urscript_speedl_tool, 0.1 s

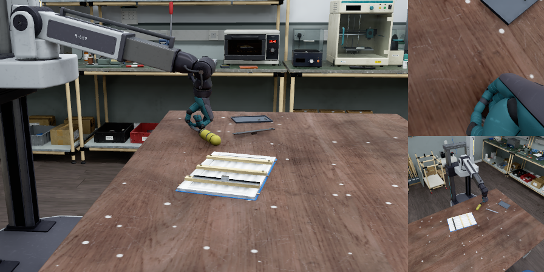R -54 392 1574, -64 77 -5, 70 61 37, 0, tips 18 43 103, 20 54 102, 7 33 70, -8 29 65, -17 31 57. Base. Camera 1165, 0 26 97, 100 0 0

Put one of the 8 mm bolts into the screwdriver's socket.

speedl(in_tool([0.006, 0.014, 0.007, -0.42, -0.01, -0.10]), a=5)
rq_move(255)
set_thumb([0.000, 0.000, 0.000])
set_index([0.000, 0.000, 0.000])
set_middle([0.000, 0.000, 0.000])
set_ring([0.000, 0.000, 0.000])
set_little([0.000, 0.000, 0.000])
set_base([0.000, 0.000, 0.00])
